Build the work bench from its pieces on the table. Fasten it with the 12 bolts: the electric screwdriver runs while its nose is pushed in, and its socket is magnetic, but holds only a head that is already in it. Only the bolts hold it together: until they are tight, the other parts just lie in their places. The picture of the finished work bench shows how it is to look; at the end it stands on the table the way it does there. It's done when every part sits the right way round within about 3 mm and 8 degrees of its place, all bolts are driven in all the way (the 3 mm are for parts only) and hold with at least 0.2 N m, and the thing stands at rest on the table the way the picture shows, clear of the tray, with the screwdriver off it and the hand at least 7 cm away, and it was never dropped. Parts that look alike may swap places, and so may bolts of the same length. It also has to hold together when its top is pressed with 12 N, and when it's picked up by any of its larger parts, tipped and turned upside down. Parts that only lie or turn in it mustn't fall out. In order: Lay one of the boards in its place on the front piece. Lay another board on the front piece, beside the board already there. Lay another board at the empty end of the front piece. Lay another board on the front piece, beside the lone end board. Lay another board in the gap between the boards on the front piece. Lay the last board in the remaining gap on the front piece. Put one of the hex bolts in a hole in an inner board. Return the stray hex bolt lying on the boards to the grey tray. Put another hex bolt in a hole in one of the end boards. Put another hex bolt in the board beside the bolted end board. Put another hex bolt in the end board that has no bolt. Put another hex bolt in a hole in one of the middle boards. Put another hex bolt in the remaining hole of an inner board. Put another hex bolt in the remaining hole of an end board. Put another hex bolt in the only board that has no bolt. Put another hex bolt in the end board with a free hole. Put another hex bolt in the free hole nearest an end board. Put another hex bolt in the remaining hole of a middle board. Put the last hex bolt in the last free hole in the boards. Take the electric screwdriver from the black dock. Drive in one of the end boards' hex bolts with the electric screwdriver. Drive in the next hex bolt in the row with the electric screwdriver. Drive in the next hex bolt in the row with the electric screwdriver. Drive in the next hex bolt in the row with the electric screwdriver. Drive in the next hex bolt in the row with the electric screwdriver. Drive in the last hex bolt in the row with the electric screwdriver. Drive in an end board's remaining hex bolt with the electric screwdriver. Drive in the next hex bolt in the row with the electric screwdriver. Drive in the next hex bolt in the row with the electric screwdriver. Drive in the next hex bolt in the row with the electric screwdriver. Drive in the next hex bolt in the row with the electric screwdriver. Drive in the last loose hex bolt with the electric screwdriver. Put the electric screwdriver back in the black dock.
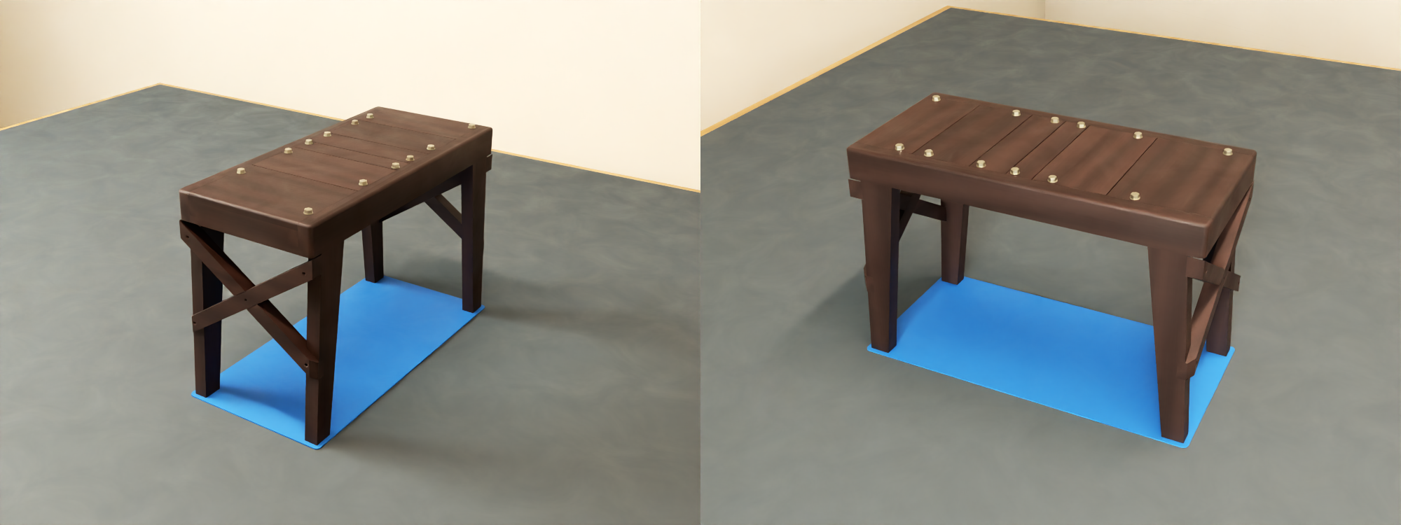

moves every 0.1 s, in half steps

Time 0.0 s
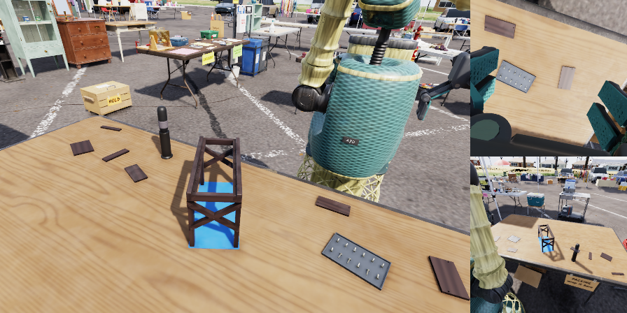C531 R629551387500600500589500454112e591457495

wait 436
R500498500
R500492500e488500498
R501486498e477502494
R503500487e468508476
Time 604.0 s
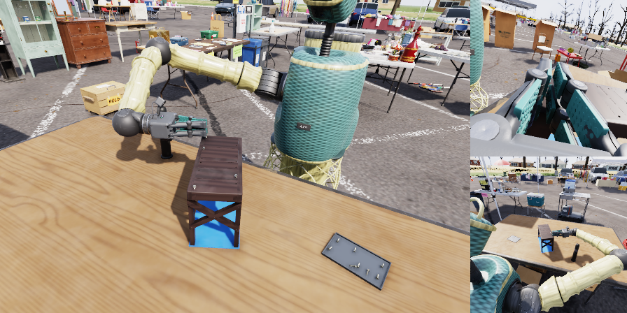C531 R480581427600498494494507400006e420549546

R502504501
R501504498
R501504498
R501500498
hold
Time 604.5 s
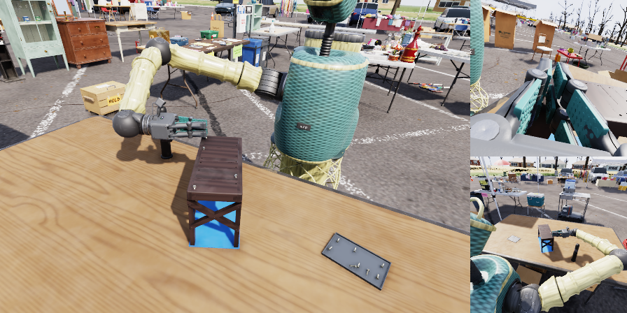C531 R480581427600498494494507400006e420549546

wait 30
R503502500
R503504500
hold
R501500498
hold
hold
hold
hold
hold
hold
hold
hold
hold
hold
hold
hold
hold
hold
hold
hold
hold
hold
hold
hold
hold
hold
hold
hold
hold
hold
hold
R503500500
hold
hold
R504502498
hold
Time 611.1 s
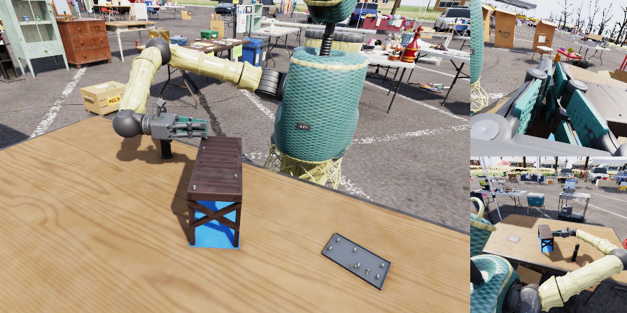C531 R480581427600498494494507400006e420549546

R503504500
hold
R502502501
R503504500
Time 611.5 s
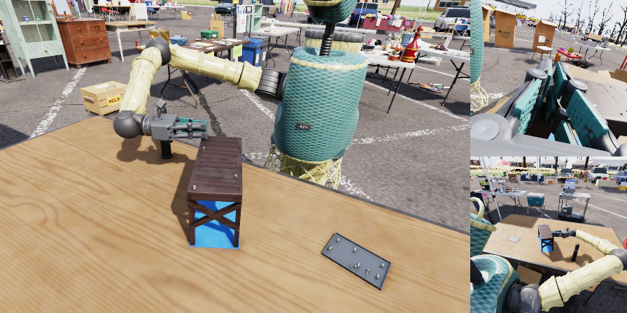C531 R480582427600498494494507400006e420549546

R501506498
R500506500
R502504501
R502502501500500500506
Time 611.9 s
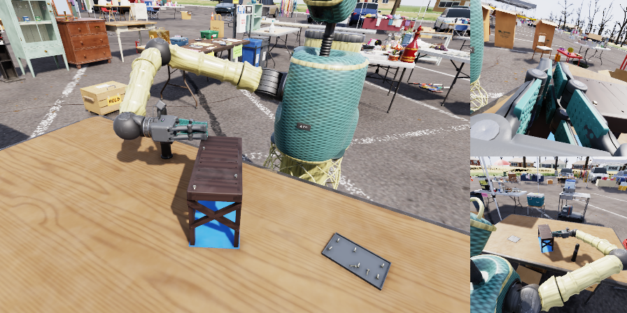C531 R480583427600498494494507400006e420550546

hold
hold
hold
hold
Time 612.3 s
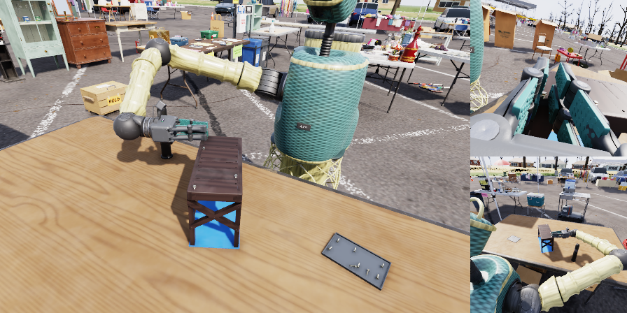C531 R480584427600498494494507400012e420550546

hold
hold
hold
hold
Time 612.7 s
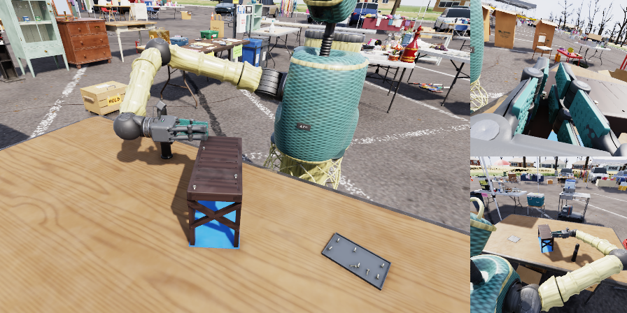C531 R480584427600498494494507400012e420550546

hold
hold
hold
hold
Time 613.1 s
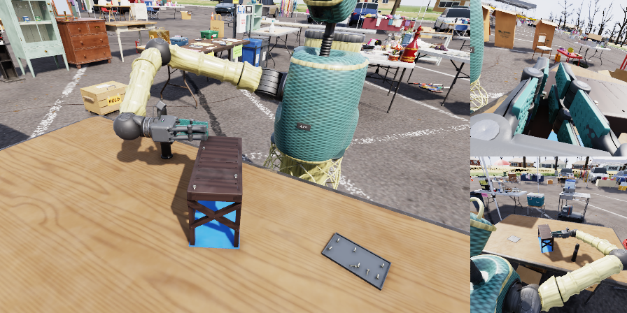C531 R480584427600498494494507400012e420550546

hold
hold
hold
hold
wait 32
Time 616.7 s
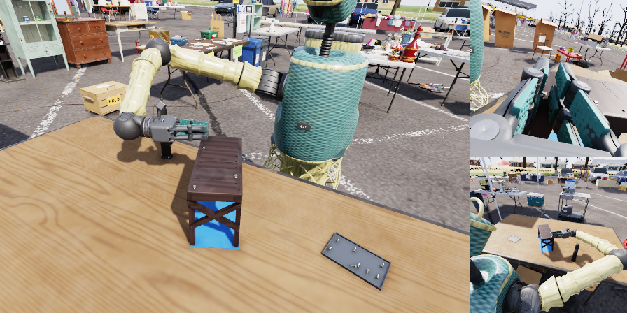C531 R480584427600498494494507400012e420550546

hold
hold
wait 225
R503496500
R503486500
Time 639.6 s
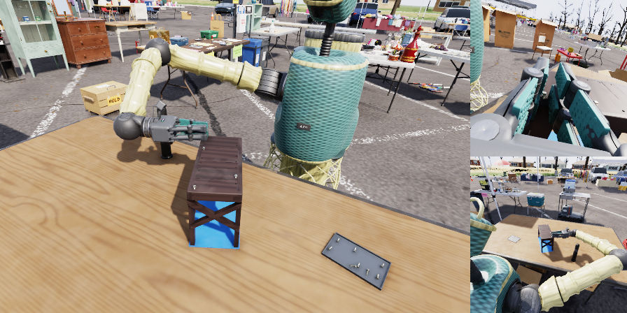C531 R480583427600498494494507400012e420550546

R511476493
R528468482497500503500
R550468469496500507500
R571472455494500513500
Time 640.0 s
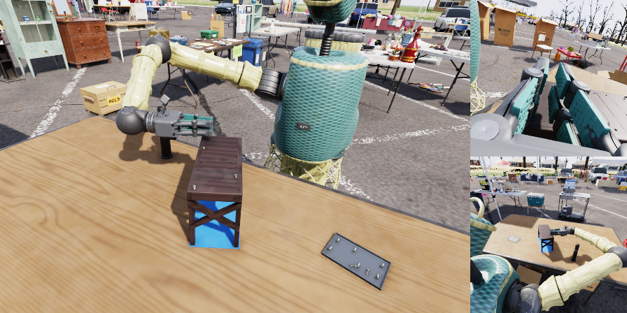C531 R486578424600501494494505400012e421546543

R585476445489498519500
R591480441484498526500e526452438
R594488440483498530500
R593496442482496534500
